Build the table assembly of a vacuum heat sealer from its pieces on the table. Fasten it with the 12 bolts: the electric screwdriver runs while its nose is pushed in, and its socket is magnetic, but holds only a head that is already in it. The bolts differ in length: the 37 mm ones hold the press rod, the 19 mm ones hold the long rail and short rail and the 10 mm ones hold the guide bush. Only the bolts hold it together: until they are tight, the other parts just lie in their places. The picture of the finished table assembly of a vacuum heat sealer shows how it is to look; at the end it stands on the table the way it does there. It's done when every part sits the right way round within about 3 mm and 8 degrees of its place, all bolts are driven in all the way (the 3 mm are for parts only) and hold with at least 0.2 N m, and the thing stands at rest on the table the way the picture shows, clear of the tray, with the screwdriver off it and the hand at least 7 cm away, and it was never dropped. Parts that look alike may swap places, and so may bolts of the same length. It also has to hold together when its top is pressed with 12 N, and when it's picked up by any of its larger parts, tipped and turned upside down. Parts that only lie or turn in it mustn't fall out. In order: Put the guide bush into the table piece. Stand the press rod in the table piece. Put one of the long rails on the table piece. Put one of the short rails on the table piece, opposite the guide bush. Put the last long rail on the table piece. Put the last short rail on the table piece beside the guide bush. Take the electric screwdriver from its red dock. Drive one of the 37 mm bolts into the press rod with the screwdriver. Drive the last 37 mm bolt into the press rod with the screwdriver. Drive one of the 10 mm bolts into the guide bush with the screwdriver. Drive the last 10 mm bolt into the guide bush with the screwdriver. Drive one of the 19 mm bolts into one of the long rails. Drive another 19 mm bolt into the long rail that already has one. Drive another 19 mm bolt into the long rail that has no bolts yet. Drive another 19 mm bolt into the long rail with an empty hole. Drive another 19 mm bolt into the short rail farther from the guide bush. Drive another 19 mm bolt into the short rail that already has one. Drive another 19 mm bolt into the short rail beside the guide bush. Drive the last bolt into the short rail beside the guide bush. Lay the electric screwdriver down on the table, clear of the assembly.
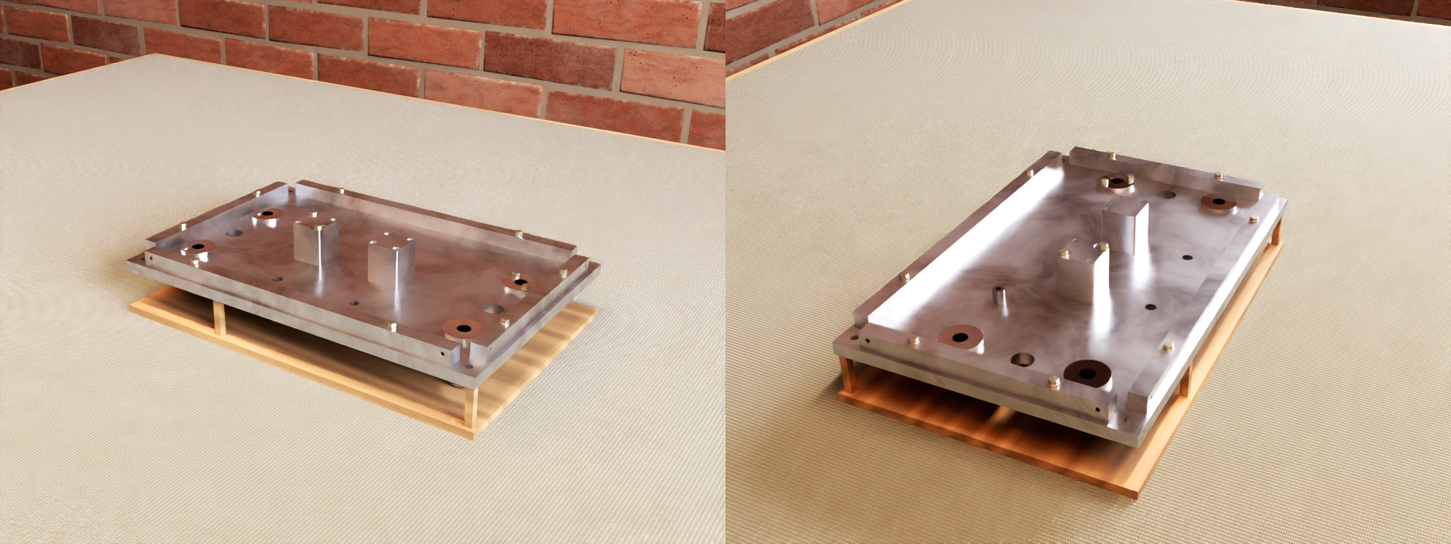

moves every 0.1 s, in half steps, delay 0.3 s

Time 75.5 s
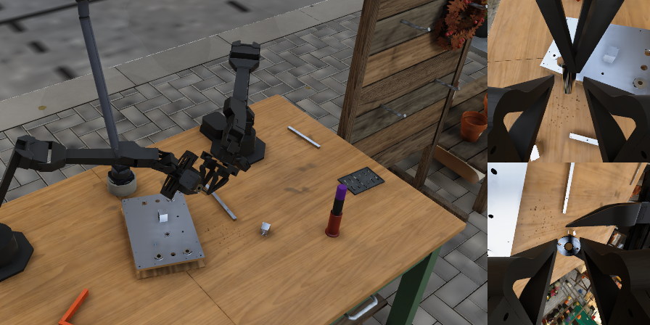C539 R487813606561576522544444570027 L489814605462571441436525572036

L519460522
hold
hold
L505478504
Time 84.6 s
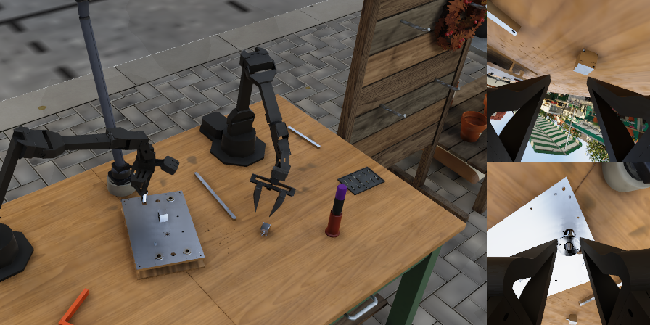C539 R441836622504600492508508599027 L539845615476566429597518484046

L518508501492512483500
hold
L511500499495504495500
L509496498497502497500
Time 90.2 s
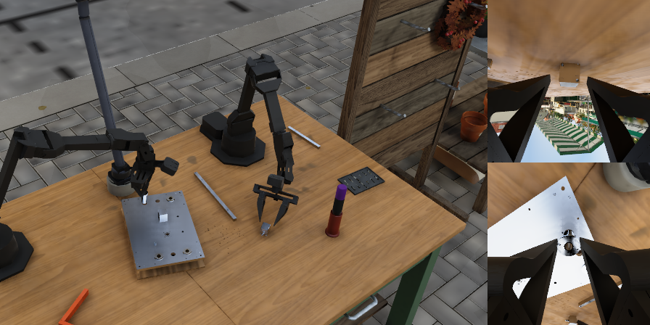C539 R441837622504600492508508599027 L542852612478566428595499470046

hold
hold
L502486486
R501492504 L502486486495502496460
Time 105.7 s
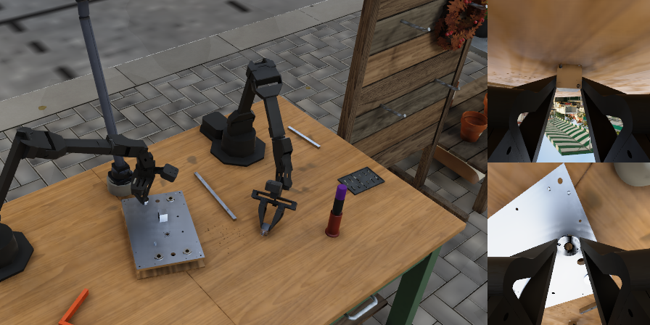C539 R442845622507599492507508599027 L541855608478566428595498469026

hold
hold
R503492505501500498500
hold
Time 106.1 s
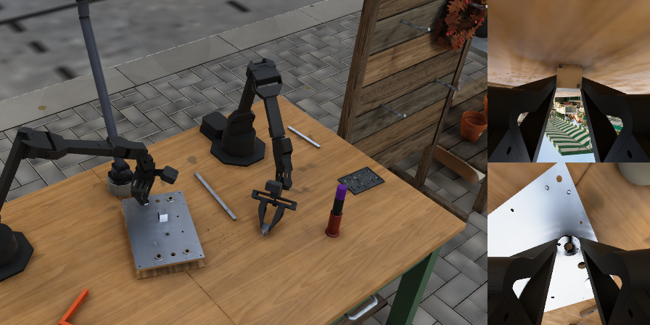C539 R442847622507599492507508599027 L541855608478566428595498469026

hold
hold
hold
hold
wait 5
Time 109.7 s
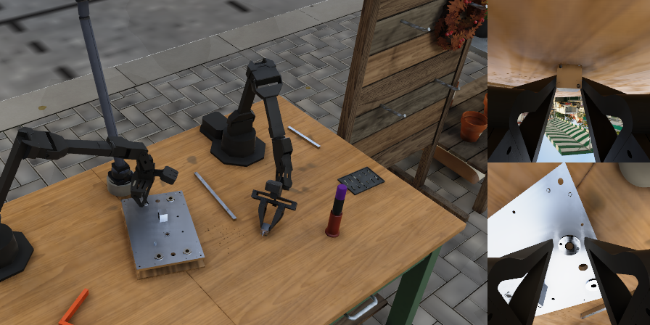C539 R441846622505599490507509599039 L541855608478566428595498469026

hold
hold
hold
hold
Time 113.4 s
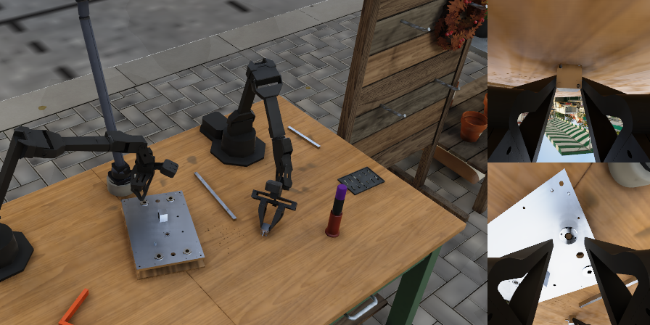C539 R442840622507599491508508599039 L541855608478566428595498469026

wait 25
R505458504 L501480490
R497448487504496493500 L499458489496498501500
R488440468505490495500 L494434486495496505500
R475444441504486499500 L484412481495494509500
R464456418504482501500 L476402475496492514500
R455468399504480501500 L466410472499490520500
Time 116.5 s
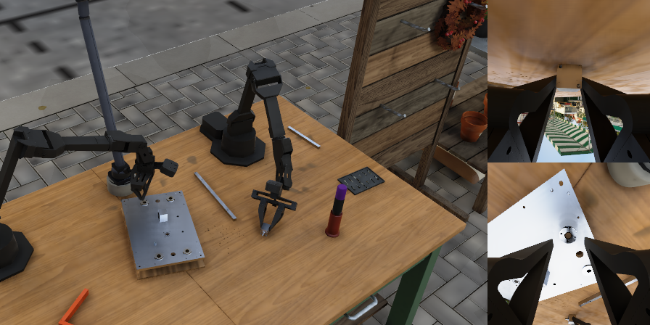C539 R441838622508599492506508599039 L541854608478566429596500471026

R445478390506476502493 L458422472503488526500
R439486382506476502500 L454436473506488531500
R436492379506478502500 L449446474508486533500
R435494374506480500500 L447456475509486534500
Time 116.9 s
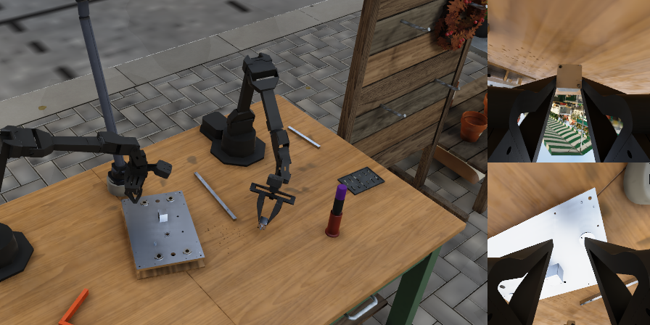C539 R436835612506600492496508600039 L538846607476566429597510476026

R435496374506482500500 L447462475513484535500
R435500374506484500500 L445466475516482533500
R435502374506488500500 L443470474516482533500
R434504376507490498500 L443470472518482534500
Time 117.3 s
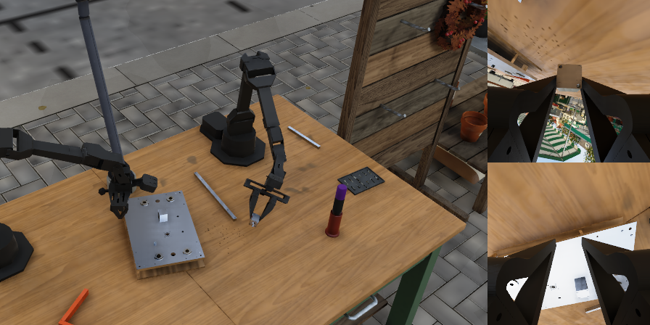C539 R426836593503600495482505598032 L530842605469567432594530487026

R434504376507494498500 L443468472518482534500
R434502378507498496500 L443470472520482532500
R432502378507500496500 L443470474521482531500
R431504380 L442472476521482531500
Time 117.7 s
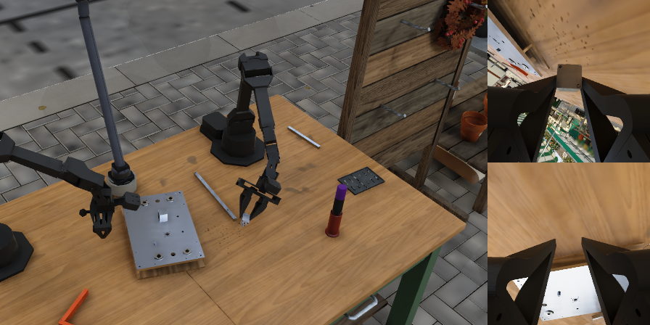C539 R416839573500600498473502596032 L522840603464568436587549503026

R431504380505506495500 L444474476521482531500
R430504383505508495500 L446474477521480531500
R430502383506510493500 L447474475523480529500
R430504385504510493500 L445472475523478529500
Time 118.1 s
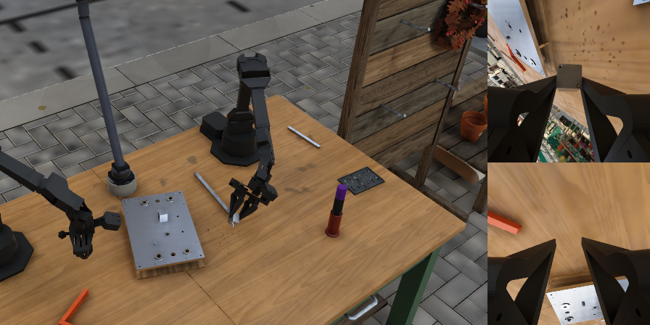C539 R405841554500600502470498595032 L513838600458569441575563521026

R429504387505510491500 L445470475524480527500
R434506386503510490500 L444470476524480527500
R434506385503508490500 L444472478524480527500
R438504379501508490500 L444472478526478526500
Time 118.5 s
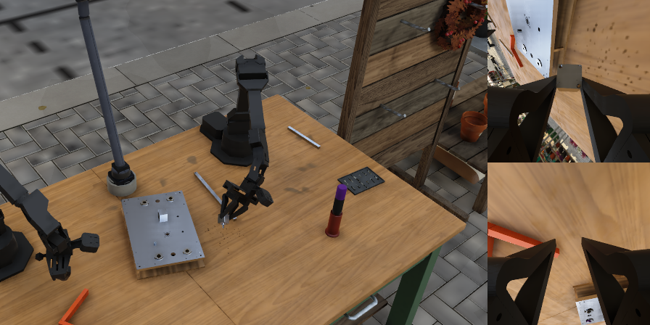C539 R394843536501600505473495596032 L506837598453570446559570540026

R443496375499504489500 L442472478526478526500
R443496375497502489500 L442470476527478524500
R441498376497500489500 L440468475527478524500
R440500378497496489500 L440468475527478524500
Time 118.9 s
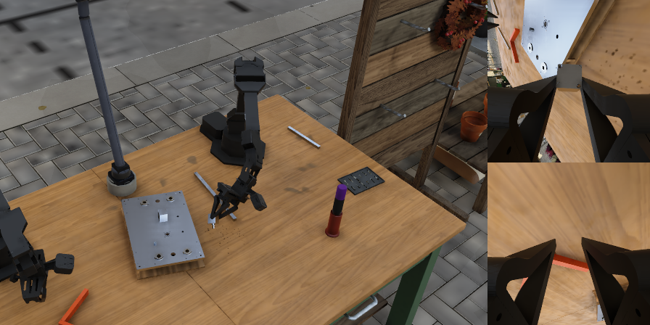C539 R382845519505600508476493597032 L497835596449571452542570558026

R440500378497494489500 L440468477527476522500
R440500380494492490500 L442470478527476522500
R440502386494490490500 L444470478528476520500
R444500395492490490500 L443468480528476520500
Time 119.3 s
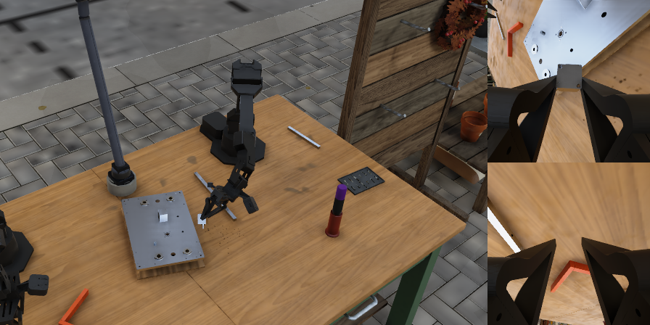C539 R372846501510599508475494597032 L489834594445572457523562575026

R451496408492490492500 L443468482530476521500
R463492422494492492500 L440468484530476521500
R476488435493492494500 L440470484530476519500
R487486451 L441472482528476518500
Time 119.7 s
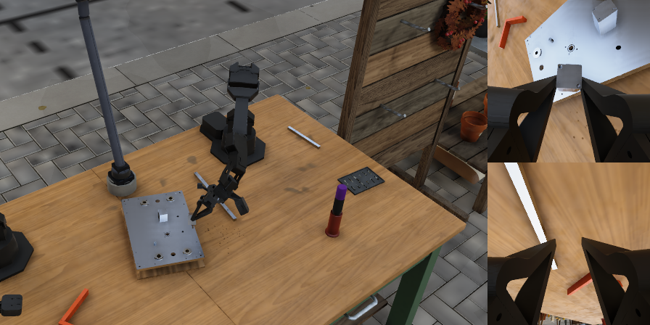C539 R361848483514599508468497595032 L480832591442573463502546589026

R494486463 L443472482529476516500
L443474482527476516500
L447480483525478513500
L451490482522480512500
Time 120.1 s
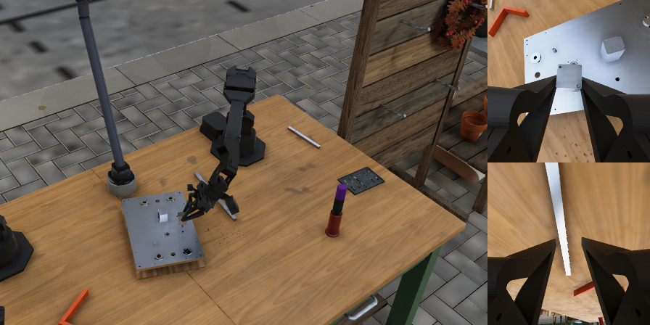C539 R357848475516598508464499593032 L473831590440574469486529595026

L461502485518484509500
L470512490512488508500
L480514497509492505500
L486508496
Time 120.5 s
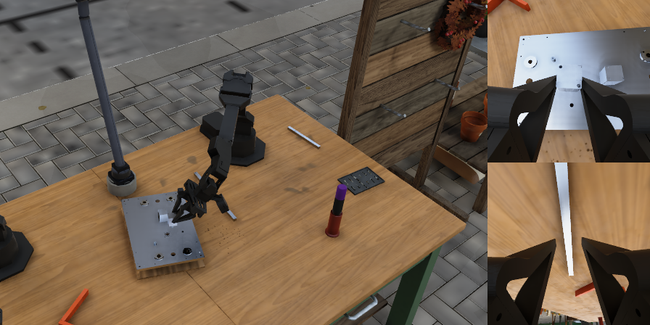C539 R357848473516598508464499593032 L465831588439575474472511595026

L490498497499498504500
hold
hold
hold
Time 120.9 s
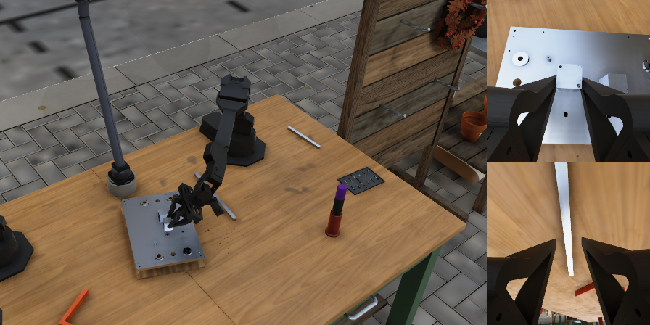C539 R357848473516598508464499593032 L462836588439575476467503594026

hold
hold
hold
hold
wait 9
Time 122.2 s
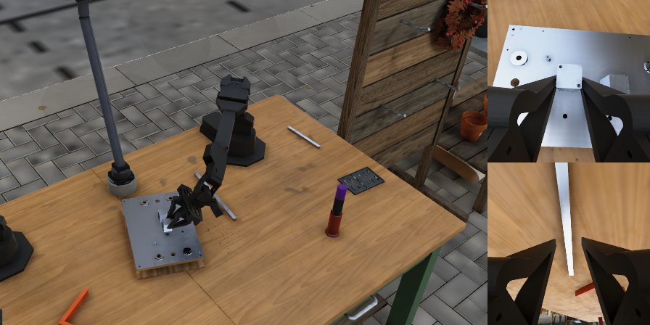C539 R357848473516598507464499593032 L462837588438575476466502594026

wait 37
R505500491496498499500 L494482492494502500500
R512514495 L492482490492502498500
R517528498496496499500 L494490492494502498500
R523538506 L493498494
R521536506 L498500493496500501500
R516530502 L503502490
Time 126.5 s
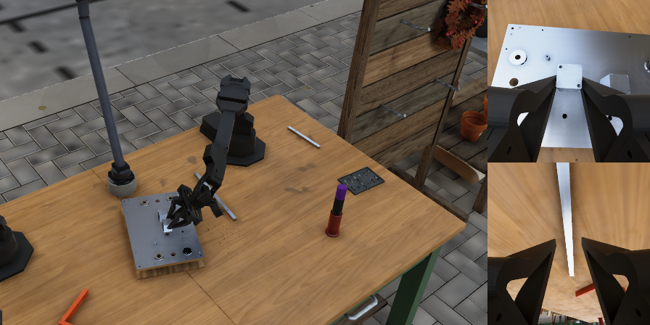C539 R357849473516598507464499593032 L462837588439575477466502594026

R511518499 L504502493498498501500
R509508498499498498500 L504500493
R507502498
R506498500499498498468 L504494495
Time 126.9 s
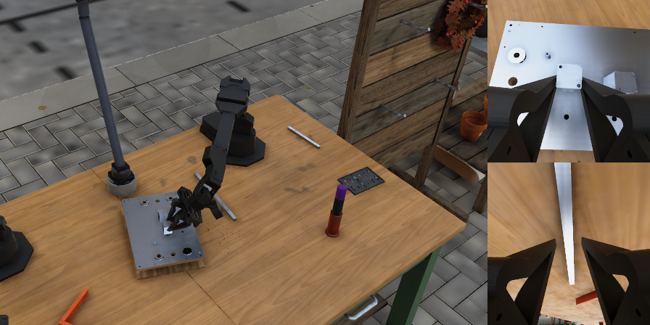C539 R360856473516598507463500593032 L462840588439576476467503594026

L504494495
L503496497
hold
hold
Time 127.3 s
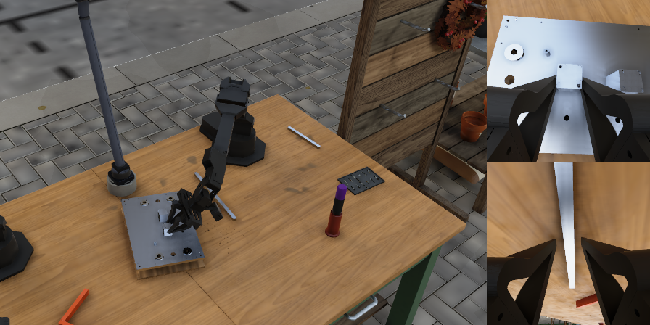C539 R360857473517598507462500593027 L462841588439576476467503594026

hold
hold
hold
hold
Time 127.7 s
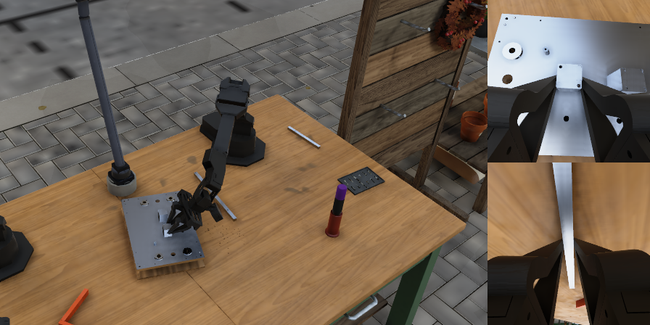C539 R360857474517598507462500593011 L462842588439576476466503594026

hold
hold
hold
hold
hold
hold
hold
L504488495498500499500
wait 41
L504486495498500501500
L503482490496500501500
L503484490
L502490492498500501500
L504494495
hold
hold
hold
hold
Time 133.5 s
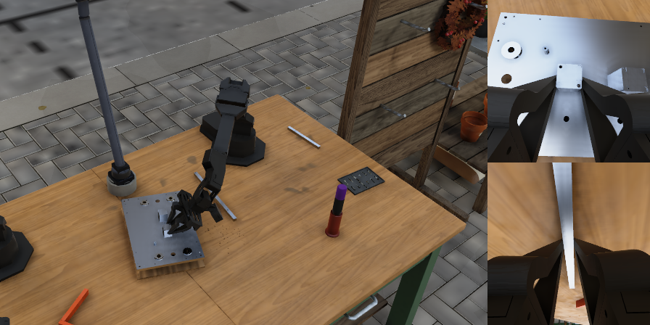C539 R360857474517598507462500593011 L462842588439576476467503594026

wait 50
L504490495498500499514
L504488495498498499512
L502486494496498501500
L500482492
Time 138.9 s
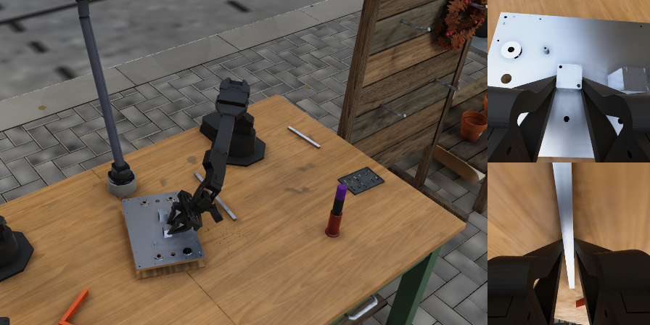C539 R360857474517598507462500593011 L462843588439576477467502594029

L500480494
L500460494
L498438493493498502500
L498418491491498504500
L495398486484500504500
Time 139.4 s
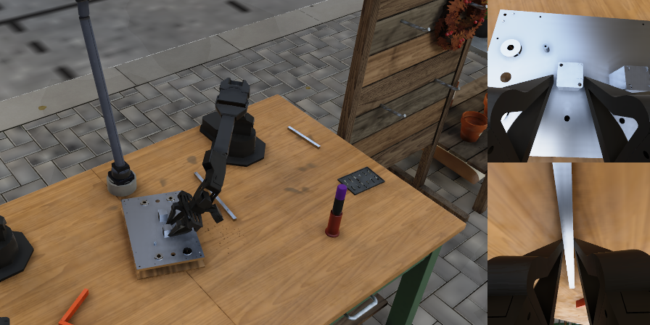C539 R360857474517598507462500593011 L463843588440576476466503594038

L496402484484500504500
L497418487
hold
L499446489
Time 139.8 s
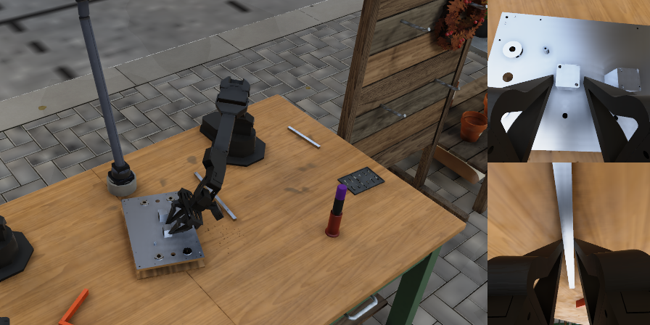C539 R360857474517598507462500593011 L463840588440576477466502594038

hold
hold
hold
hold
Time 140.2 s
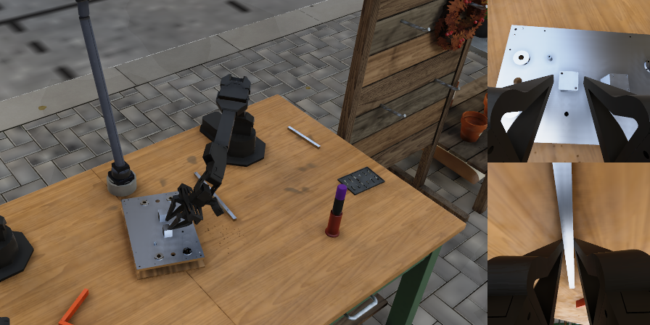C539 R360857474517598507462500593011 L463836588439576476466503594038

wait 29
R508480500498498499500 L499444489487500503500
R512456508496496499500 L501428490483504502500
R524432519492490498500 L499414489475510499500
R539410533487484494500 L495408488468518495500
R555410548484476491500 L492410485462524494500
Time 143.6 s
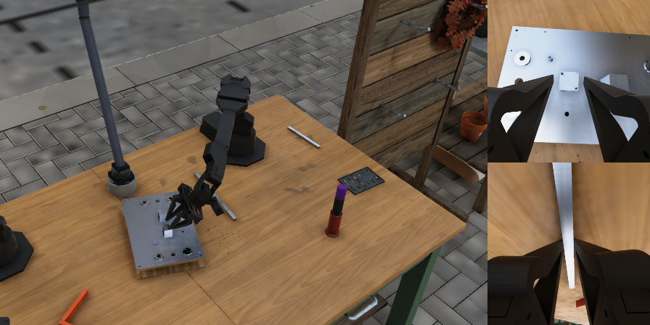C539 R360857474517598507462500593011 L463835588439576476466503594038

R569422567482468489500 L487420486459528491500
R580438578481462486500 L482428489457530490494
R586450586481456485500 L482436491457530490500
R590460589482454483500 L484440491457528490500
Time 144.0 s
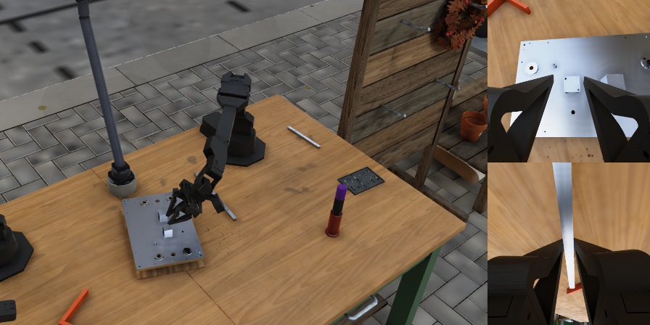C539 R365848480518598506455503589011 L463829587440575473475515596038

R589466591482454481500 L488444492458528488500
R587470590484454481500 L489444493458528488500
R583468589484454481500 L489446495458528486500
R582468587486454482500 L488446497458528486500
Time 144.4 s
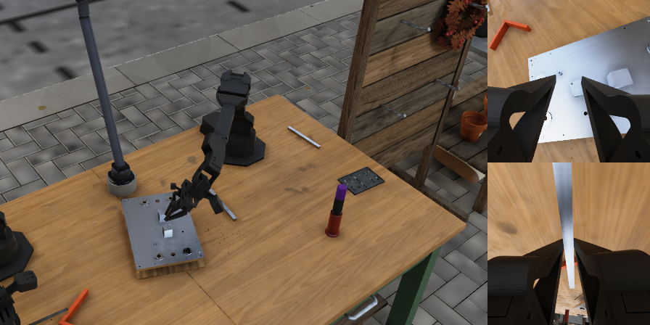C539 R378842493524597504436513575011 L461826586440574469493533594032

R584468587487454480500 L490444497458528486500
R586468586489454480500 L490442497458528486500
R588466586489454478500 L491442495458528486500
R591464585489454478500 L491442495458528486500
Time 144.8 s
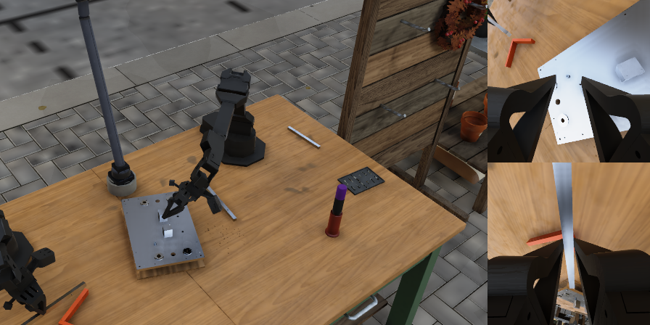C539 R390840507531595505420523556011 L460824585441573465510550586032

R593462586490454476500 L488442497458528486500
R595462586490454475500 L488442497459526485500
R597460587491452473500 L487442494459526485500
R598460589493454473500 L489442495459526485500
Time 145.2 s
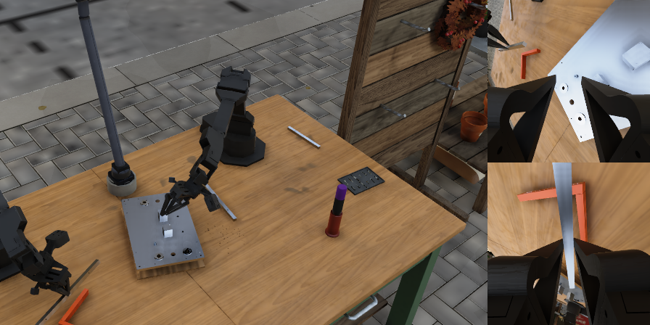C539 R403837521537592510411532533011 L460821584441571461528563573032

R600460590493456473500 L490444497459528485500
R603464594495456474500 L492444498459526485500
R605468599497458472500 L490444497461524485500
R607468602499460473500 L490444497462522486500
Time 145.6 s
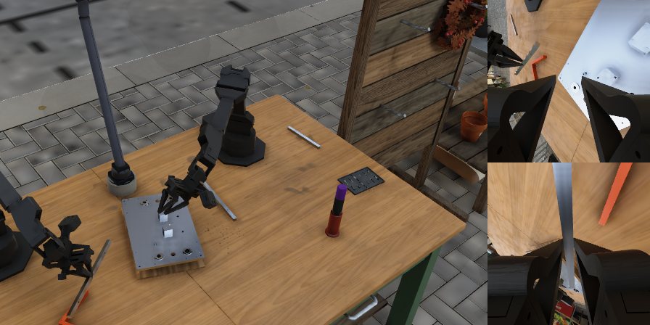C539 R416834535544588518410543508011 L459819583442569457544571555032

R606464604499462473500 L490444499464520486500
R602462603499464473500 L492446500468518487500
R597460601501466473500 L492448500472514490500
R589460593501470473500 L492452500477512494500
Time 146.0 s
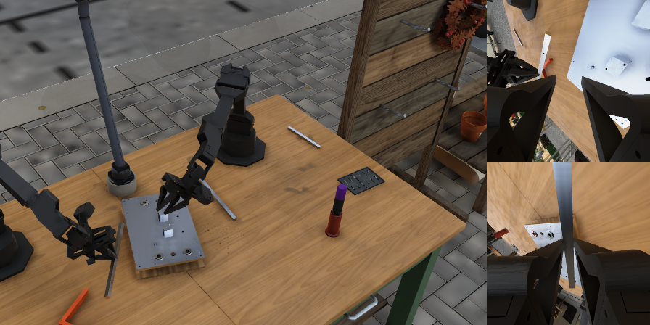C539 R431832551548583528416553488011 L458817582443567453557574536032

R583462583502476476500 L493454502482508497500
R572464570502480478500 L493456502
R559466556503484482500
R547470540502488484500 L495456503489502501500
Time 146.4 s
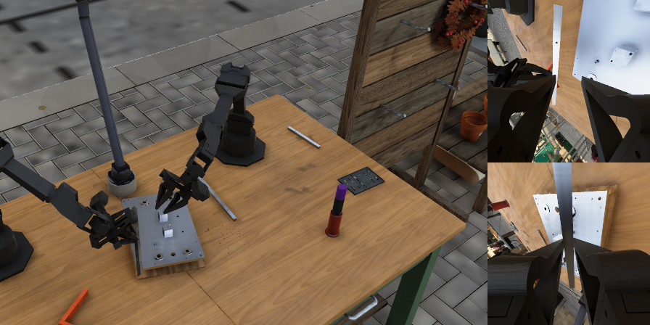C539 R444829566551577538426562473011 L458815582443566451565573523032

R536472527
R527474516
hold
hold
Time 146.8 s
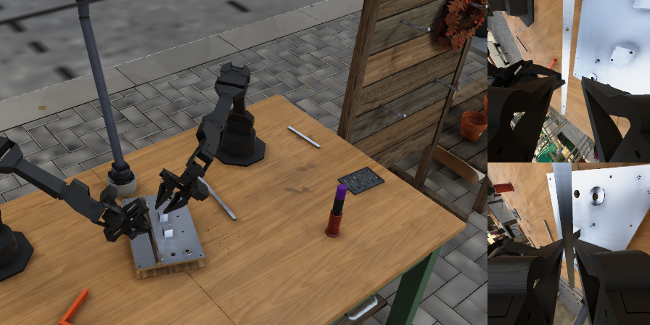C539 R451827575552573543433567467011 L458815582443566451565572522032

hold
hold
hold
hold
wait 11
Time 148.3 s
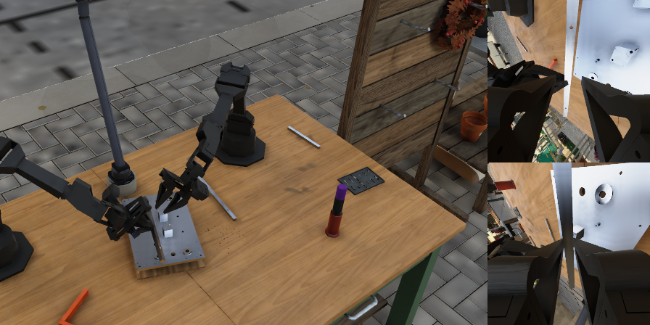C539 R452826576553573544434568467011 L458815582443566451565572522032

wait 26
L489466495
L479478486
L469494477493502502500
L461510469495500503500
L461514469
L464506472
L473494478
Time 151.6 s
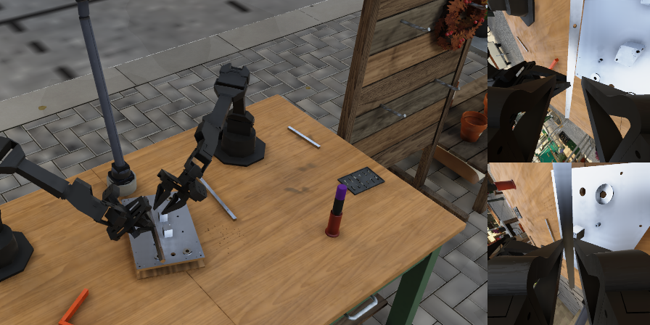C539 R452826576553573544434568467011 L456816580443566450566573521032

L481484485493500504468
hold
hold
hold
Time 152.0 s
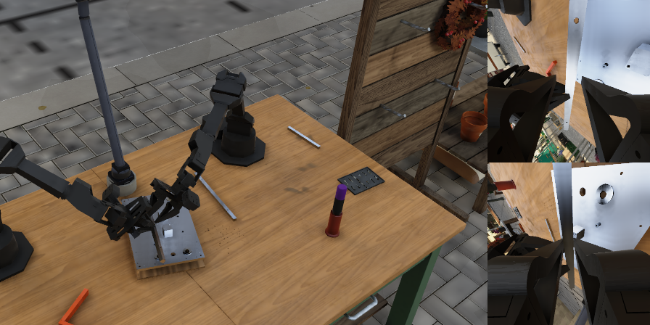C539 R452826576553573544434568467011 L451821577443566451565573522026

hold
hold
hold
hold
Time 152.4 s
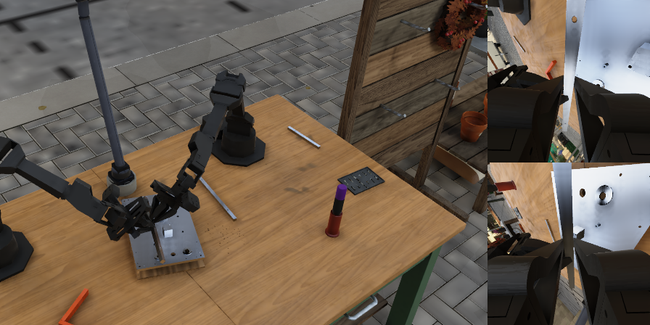C539 R452826576553573543434568467011 L452822577443566450565573522011

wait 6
R511478505502500494521
hold
hold
R511480505
hold
hold
